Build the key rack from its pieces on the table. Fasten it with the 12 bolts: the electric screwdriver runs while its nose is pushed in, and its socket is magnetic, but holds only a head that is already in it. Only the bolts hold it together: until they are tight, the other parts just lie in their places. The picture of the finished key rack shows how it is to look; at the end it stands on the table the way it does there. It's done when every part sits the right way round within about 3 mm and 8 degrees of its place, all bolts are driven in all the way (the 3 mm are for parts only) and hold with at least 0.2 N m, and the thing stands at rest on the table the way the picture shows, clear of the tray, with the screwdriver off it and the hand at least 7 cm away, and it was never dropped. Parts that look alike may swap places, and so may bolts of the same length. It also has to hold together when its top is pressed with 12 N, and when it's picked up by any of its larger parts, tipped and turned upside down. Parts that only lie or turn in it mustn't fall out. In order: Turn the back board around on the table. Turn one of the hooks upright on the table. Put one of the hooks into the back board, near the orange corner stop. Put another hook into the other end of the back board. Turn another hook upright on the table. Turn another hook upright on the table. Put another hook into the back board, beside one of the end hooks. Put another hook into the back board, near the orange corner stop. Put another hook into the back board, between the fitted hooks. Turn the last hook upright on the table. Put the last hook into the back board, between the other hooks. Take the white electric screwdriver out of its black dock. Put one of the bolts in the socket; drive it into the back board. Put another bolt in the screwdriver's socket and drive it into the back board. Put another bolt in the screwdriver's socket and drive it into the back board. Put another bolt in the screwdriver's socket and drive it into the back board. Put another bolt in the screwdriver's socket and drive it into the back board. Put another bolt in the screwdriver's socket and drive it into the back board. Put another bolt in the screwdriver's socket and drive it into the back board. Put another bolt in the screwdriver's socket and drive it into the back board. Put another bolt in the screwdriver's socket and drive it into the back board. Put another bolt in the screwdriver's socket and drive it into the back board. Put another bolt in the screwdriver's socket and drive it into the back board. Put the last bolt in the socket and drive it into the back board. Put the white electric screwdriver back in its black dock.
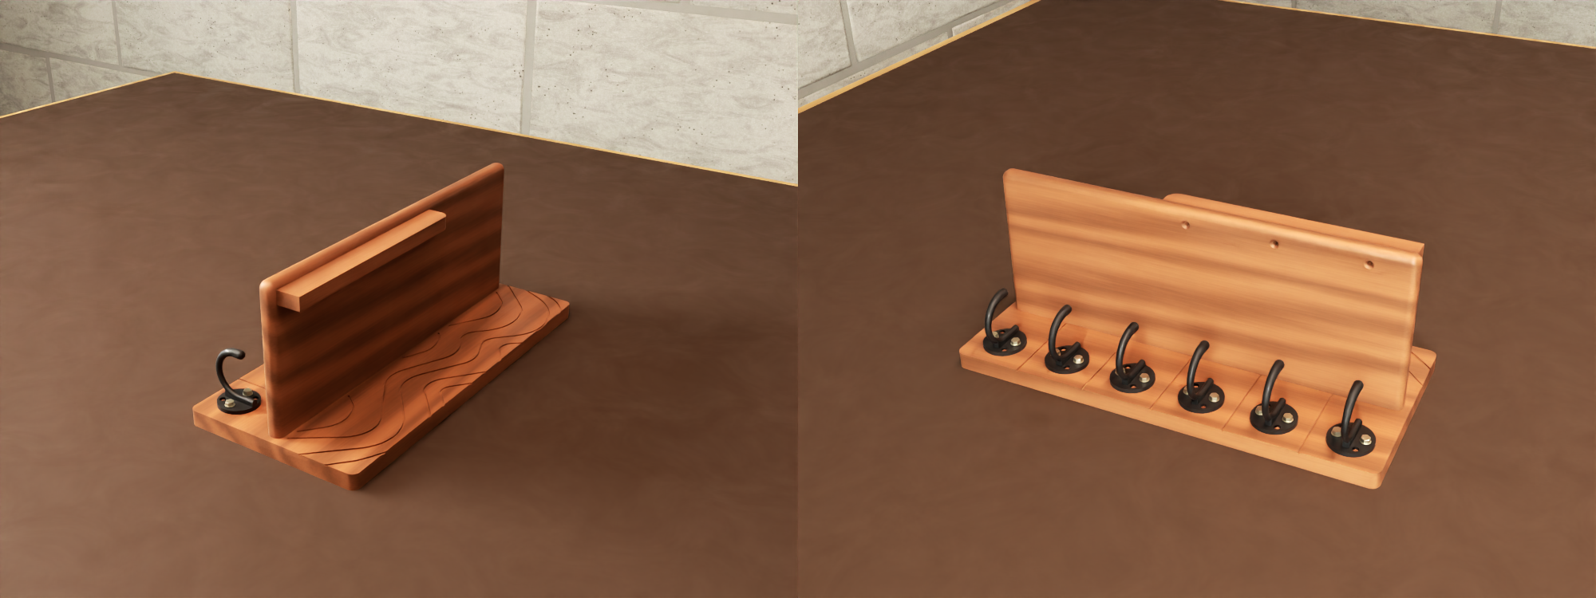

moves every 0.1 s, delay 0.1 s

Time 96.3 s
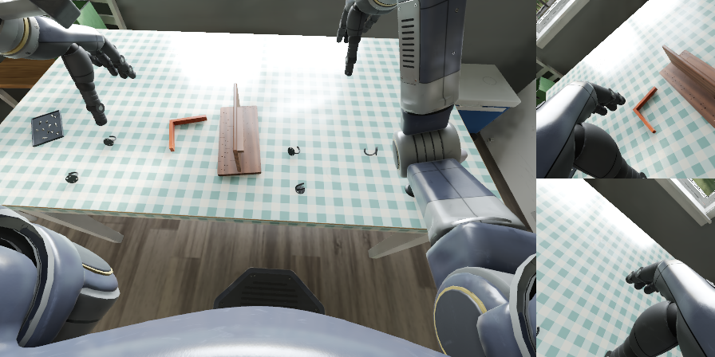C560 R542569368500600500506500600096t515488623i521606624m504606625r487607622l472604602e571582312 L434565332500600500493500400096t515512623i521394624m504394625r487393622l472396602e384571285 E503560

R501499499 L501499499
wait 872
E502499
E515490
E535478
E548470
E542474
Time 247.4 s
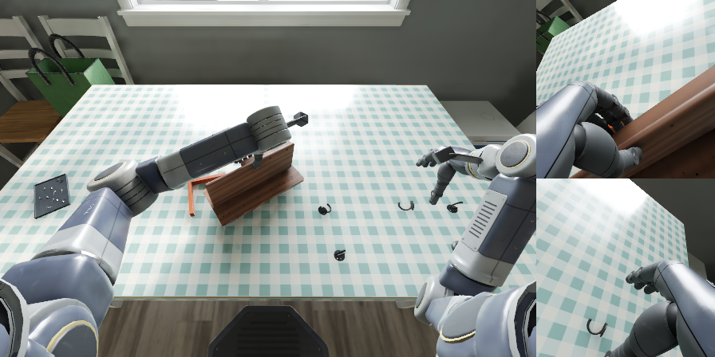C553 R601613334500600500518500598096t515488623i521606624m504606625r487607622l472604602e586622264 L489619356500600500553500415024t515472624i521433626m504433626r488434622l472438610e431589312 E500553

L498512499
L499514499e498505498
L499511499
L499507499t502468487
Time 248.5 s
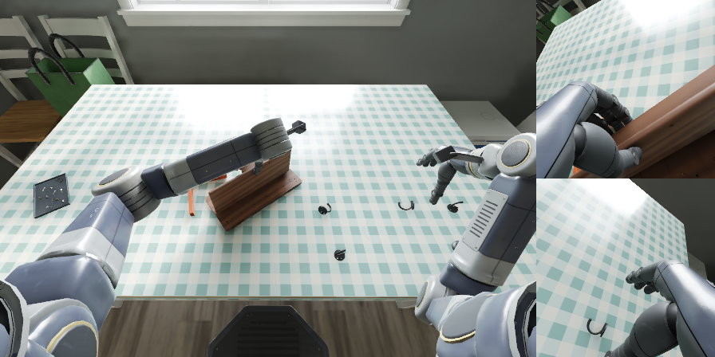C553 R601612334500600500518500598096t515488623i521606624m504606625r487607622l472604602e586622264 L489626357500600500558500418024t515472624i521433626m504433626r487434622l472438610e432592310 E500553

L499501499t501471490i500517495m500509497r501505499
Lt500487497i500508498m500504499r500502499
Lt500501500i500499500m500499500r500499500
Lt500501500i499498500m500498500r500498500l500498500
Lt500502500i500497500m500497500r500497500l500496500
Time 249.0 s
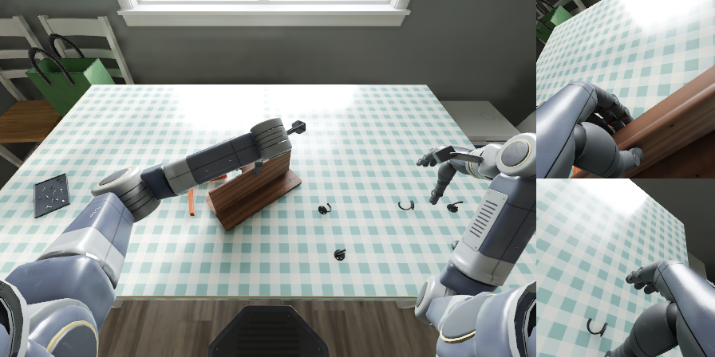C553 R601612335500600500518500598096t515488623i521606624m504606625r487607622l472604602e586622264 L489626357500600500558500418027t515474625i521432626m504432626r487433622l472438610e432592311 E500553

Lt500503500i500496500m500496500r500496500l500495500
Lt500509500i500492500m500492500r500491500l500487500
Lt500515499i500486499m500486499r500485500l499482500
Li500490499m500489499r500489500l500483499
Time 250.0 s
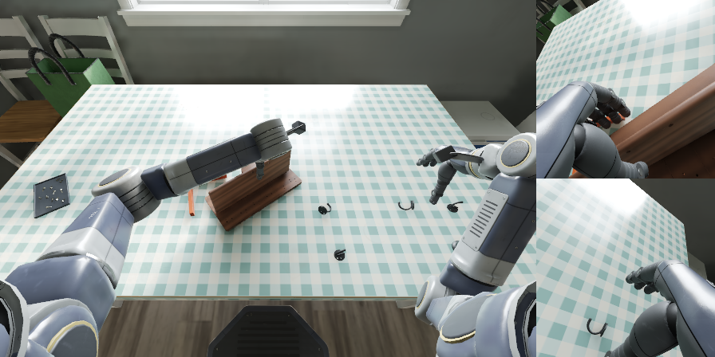C553 R601612335500600500518500598096t515488623i521606624m504606625r487607622l472604602e586622264 L489627357500600500558500418059t515490625i521416626m504417625r487416622l473414609e432592310 E500553

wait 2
L500494499
L500486499
L499475499
L499466500e502481509
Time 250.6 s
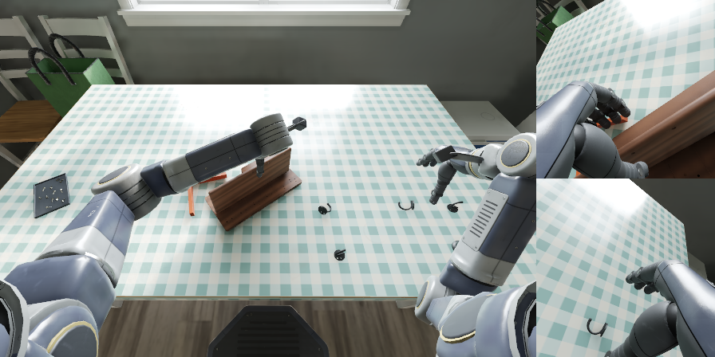C553 R601612335500600500518500598096t515488623i521606624m504606625r487607622l472604602e586622264 L489623357500600500558500418059t515490625i521416626m504417625r487416622l473414609e432591311 E500553

L499466500
L499474499
L499485498e500490504
hold
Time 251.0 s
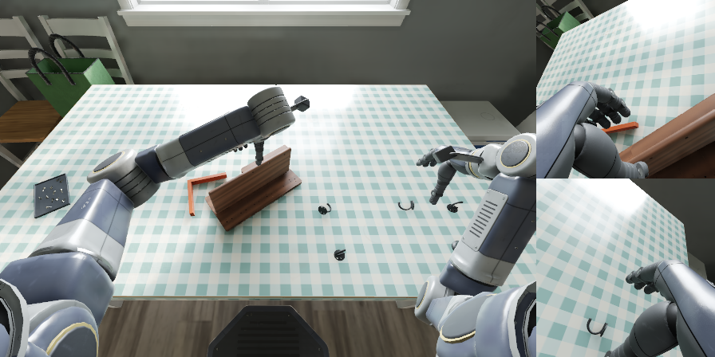C553 R601612335500600500518500598096t515488623i521606624m504606625r487607622l472604602e586622264 L489610357500600500558500418059t515490625i521416626m504417625r487416622l473414609e433584314 E500553

hold
hold
hold
hold
hold
hold
hold
L499499499
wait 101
Lt500502500i499497500m500505498r500501500
Lt500509501i498490501m500519489r500515495l501507501
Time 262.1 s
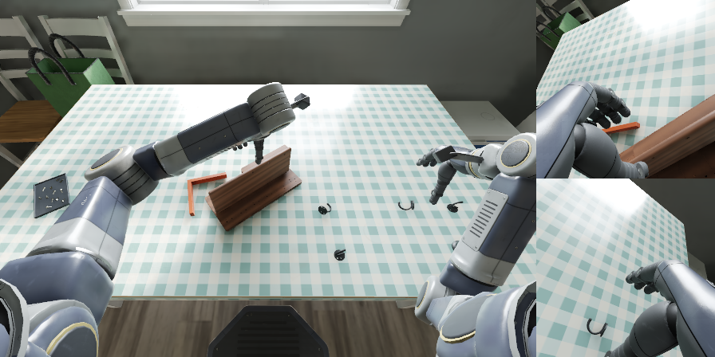C553 R601612334500600500518500598096t515488623i521606624m504606625r487607622l472604602e586622264 L488609357500600500558500418059t515490625i521416626m504417625r487416622l473414609e433583315 E500553

Lt500516500i496486500m501536468r501536479l503529495
Lt500518498i495483497m502532461r503540455l506546472
Lm502516465r503524453l505536454
Lt500507498m501504481r501507473l502514460
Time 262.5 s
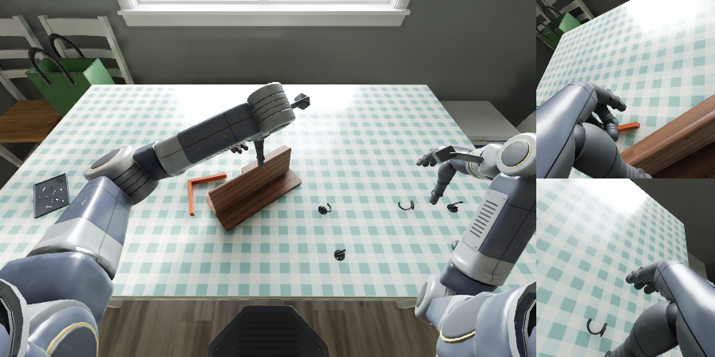C553 R601612334500600500518500598096t515488623i521606624m504606625r487607622l472604602e586622264 L488609357500600500558500418062t515503625i518403626m505448602r487446607l475436607e433583315 E500553

Lm500501492l500499481
Lt500501500i500499500m500500497r500500498l501500496
Lr500499496l501500497
Ll500500498
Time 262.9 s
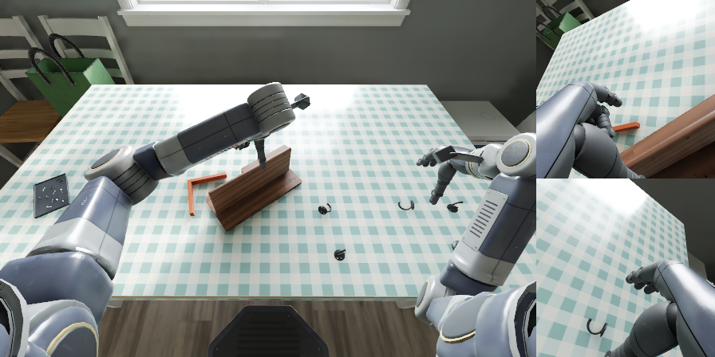C553 R601612335500600500518500598096t515488623i521606624m504606625r487607622l472604602e586622264 L488609357500600500558500418072t515512623i515395623m506457575r490461570l478461562e433583315 E500553

Lr500500498
Ri498500500m500488501r500494501l500499500
Ri496500500m500457488r500467498l502482507
Ri495500500m501442464r502439474l505451500
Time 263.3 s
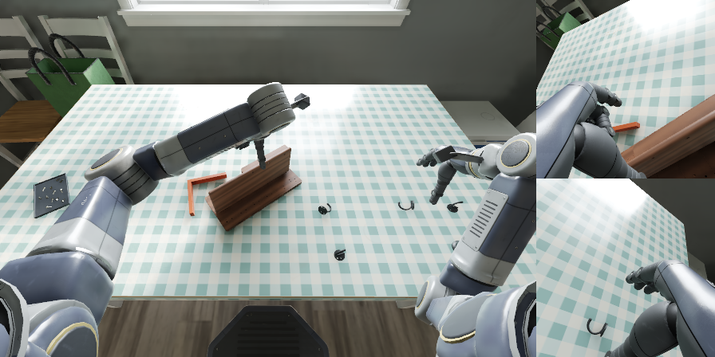C553 R601612334500600500518500598096t515488623i521606624m504603626r487605622l472604602e586622264 L488609357500600500558500418072t515512623i515394623m506456574r490460566l478461560e433583315 E500553

Rm502458455r502446453l507438474
Ri498500500m502482467r504472453l505458452
Rm501496487l503486463
Rm500498493r500499492l500502484
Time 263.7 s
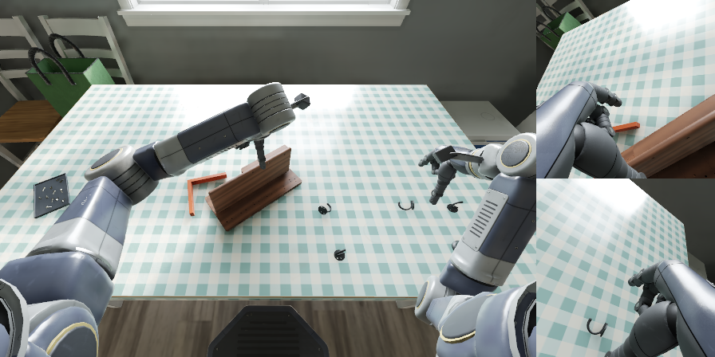C553 R601612334500600500518500598072t515488623i516604624m506545582r490540578l478538578e586622264 L488609357500600500558500418072t515512623i515394623m506456574r490460566l478461560e433583315 E500553

Rm500500495r500500498l500501496
Rr500500498l500501497
Rr500501496l501500497
Rr500500498
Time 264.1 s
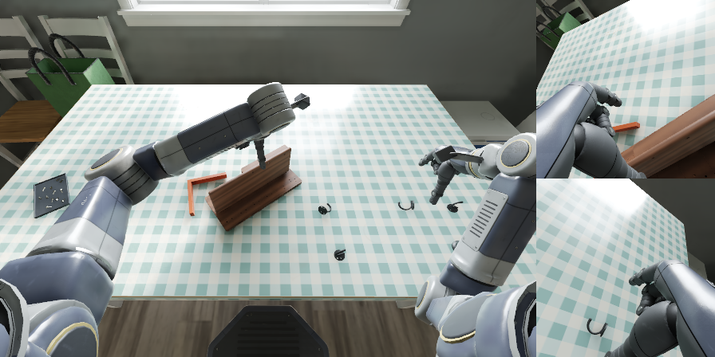C553 R601612334500600500518500598072t515488623i515606624m506544574r490539569l478539561e586622264 L488609357500600500558500418072t515512623i515394623m506456574r490460566l478461560e433583315 E500553

Rr500500498
Rr500500499
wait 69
L498499499
L495499500499502499500e497505497
L491498501497503497500e494510494
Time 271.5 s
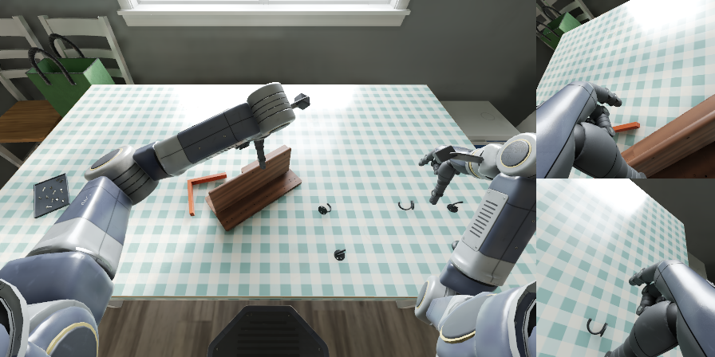C553 R601612334500600500518500598072t515488623i515606624m506544574r490540566l479539559e586622264 L488609357500600500558500418072t515512623i515394623m506456574r490460566l478461560e433583315 E500553

L486497502497504496500e491514492
L481496502497504495500e489518490
L475494503497505494500e488522486
L467493505497505494500e487524483
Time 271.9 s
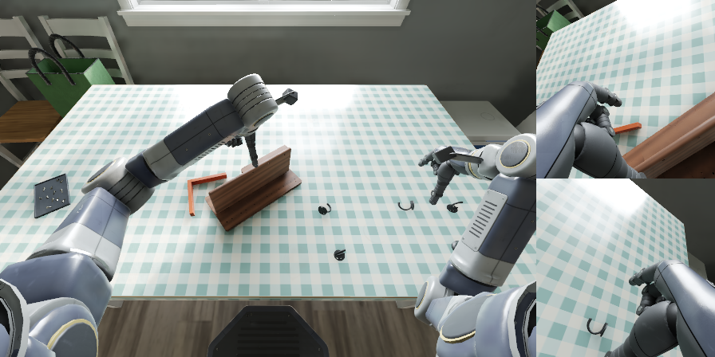C553 R601613334500600500518500598072t515488623i515606624m506544574r490540566l479539559e586622264 L483608358506600495553493415072t515512623i515394623m506456574r490460566l478461560e429589311 E500553

L458494505498505493500e487527479
L449495504500504493500e487529476
L440496501502503494500e488529473
L431498497502501496500e491529471
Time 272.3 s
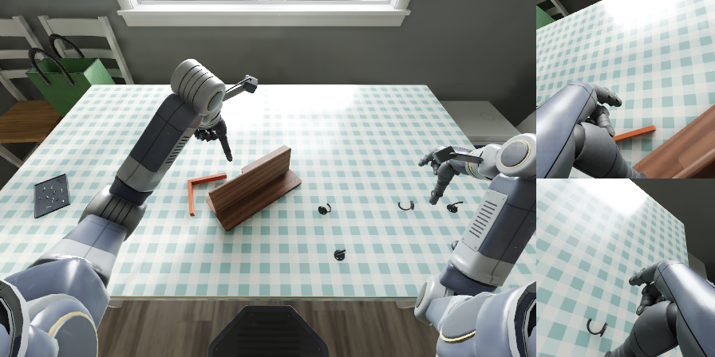C553 R601613334500600500518500598072t515488623i515606624m506544574r490540566l479539559e586622264 L466606360515598492545485412072t515512623i515394623m506456574r490460566l478461560e423600302 E500553

L423501490503499497500e494528469
L417506482503497499500e497527467
L414510473503495501500e500526467
L415514463502494502500e503523468
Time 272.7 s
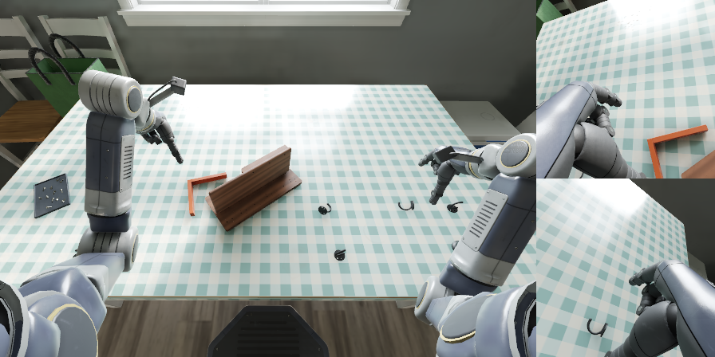C553 R601612335500600500518500598072t515488623i515606624m506544574r490540566l479539559e586622264 L438606358521598495545486412072t515512623i515394623m506456574r490460566l478461560e420613289 E500553

L418518454500493503500e506521470
L425521446498492505500e508518472
L435522441497491506500e509516474
L445522439496492505500e510513477
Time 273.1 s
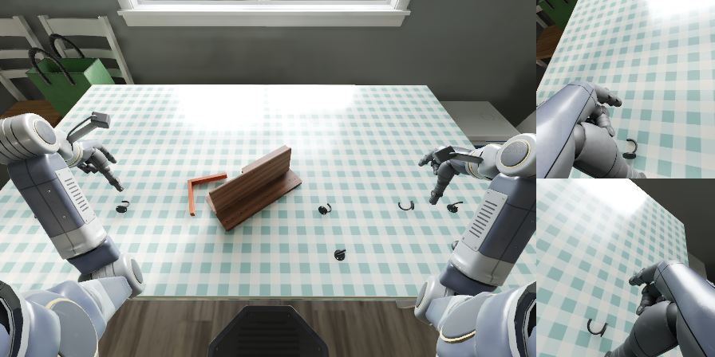C553 R601612335500600500518500598072t515488623i515606624m506544574r490540566l479539559e586622264 L401613341518598499554489416072t515512623i515394623m506456574r490460566l478461560e422622275 E500553

L456520440495493504500
L466518445494493504500e509508484
L476515453495494503500
L484511464496496502500e508504493
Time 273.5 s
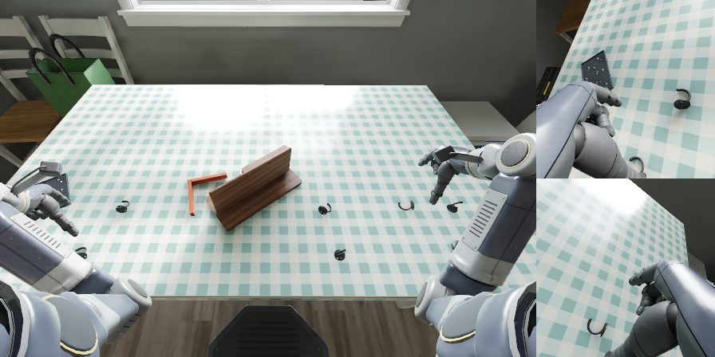C553 R601612335500600500518500598072t515488623i515606624m506544574r490540566l479539559e586622265 L377623313512599494566488425072t515512623i515394623m506456574r490460566l478461560e426627266 E500553

L491506476497498502500
L496503488498499501500
hold
hold
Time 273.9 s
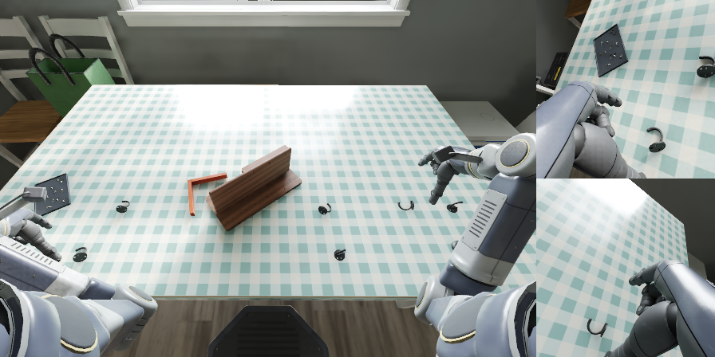C553 R601613335500600500518500598072t515488623i515606624m506544574r490540566l479539559e586622265 L372627301510599491569486429072t515512623i515394623m506456574r490460566l478461560e429629263 E500553

hold
hold
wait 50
Rt500506502i500494502 Lt500494501i500513502
Rt500512502i500489502 Lt500489501i500519502
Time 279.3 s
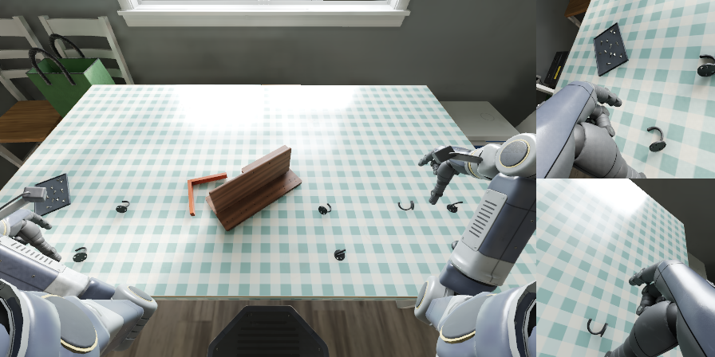C553 R601613335500600500518500598072t515488623i515606624m506544574r490540566l479539559e586622264 L372627301510599490569486429072t515512623i515394623m506456574r490460566l478461560e429629263 E500553

Rt500511501i500488501 Lt500488501i500516501
Rt500511500i500489500 Lt500488500i500512500
Rt500509499i500490499 Lt500488500i500512500
Rt500510500i500489500 Lt500488500i500512500
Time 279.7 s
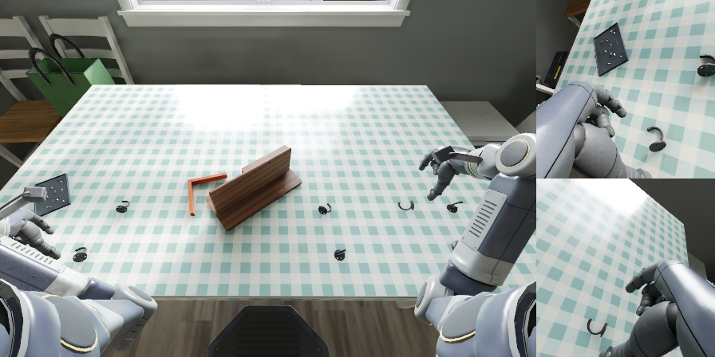C553 R601613335500600500518500598052t515501625i515591626m506544574r490540566l479539559e586622264 L372627301510599490569486429048t515498624i515415625m506456574r490460566l478461560e429629263 E500553

Rt500511500i500488500 Lt500488500i500512500
Rt500511500i500488500 Lt500489500i500512500
Rt500510500i500488500 Lt500491500i500510500
Rt500509500i500488500 Lt500491500i500505500
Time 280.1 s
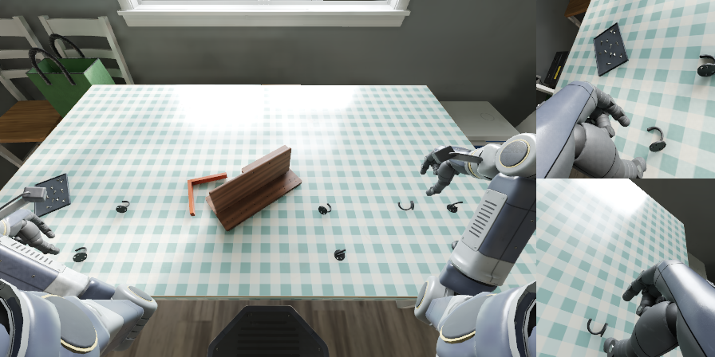C553 R601613335500600500518500598031t515514625i515576626m506544574r490540566l479539559e586622264 L372627301510599490569486429025t515483624i515430626m506456574r490460566l478461560e429629263 E500553

Rt500509500i500495500 Lt500490500i500503500
Rt500510500i500494500 Lt500496499i500507498l501500499
Rt500505498i500492498 Lt501487496i502517495m500500497r500500497l501499498
Rt501515495i502481494m500500497r500500498l500500498 Lt502478492i504524490l501500497
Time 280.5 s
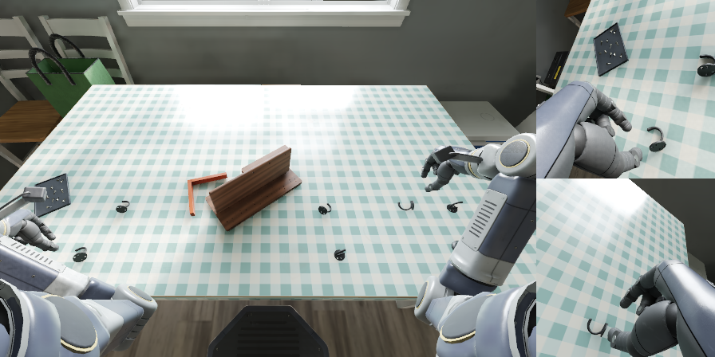C553 R601613335500600500518500598016t515524625i516567626m506544574r490540566l479539559e586622264 L372627301510599490569486429012t515473625i515436626m506456574r490460566l478461560e429629263 E500553

Rt502524491i504474489r500500497l500500497 Li503518492m500500497r500500497l501500497
Ri504481492m500500497r500500497 Lt501490497i501506497m500500497r500500497l501500497
Rt501511497i500492497m500500497r500500497l501501497 Lt499508504i497485505m500500503r500500502l500500502
Rt499491504i494516505m500500503r500501502l500500502 Lm500500502r500500502
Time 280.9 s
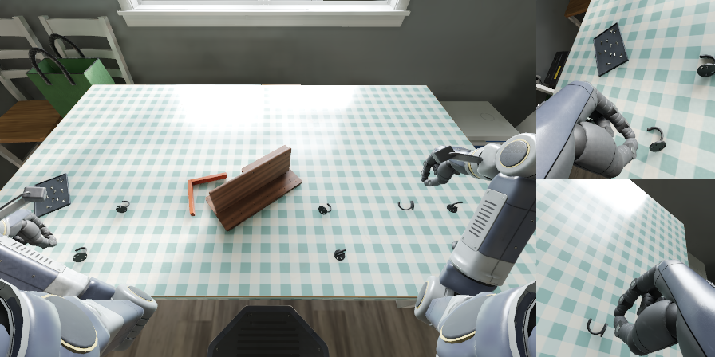C553 R601613335500600500518500598000t516539620i521548620m506544571r490540564l479539557e586622264 L372627301510599490569486429000t516462621i518452620m506456571r490460563l479461556e429629263 E500553

Rr500500502l500500504 Lm500500502r500500502
Rm500500504 Lm500500501r500499502l500500502
R503501500t500496501i499504501r500500502 Ll500500501
R509505501i499501500 Li500499500
